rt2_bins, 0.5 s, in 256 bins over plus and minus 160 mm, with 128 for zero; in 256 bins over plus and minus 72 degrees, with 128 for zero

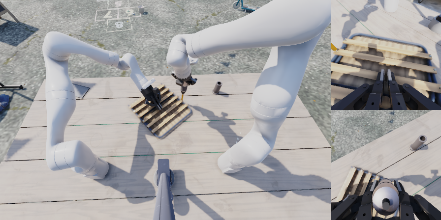R 458 -133 207, 38 -22 -90, -50 -86 0, 38. L 408 19 49, -53 -53 -66, -75 65 8, 6. Camera -92 -3 811, 52 -2 -85, -4 -100 0

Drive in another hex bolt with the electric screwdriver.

0 130 128 125 128 128 128 172 128 128 128 128 128 128 230
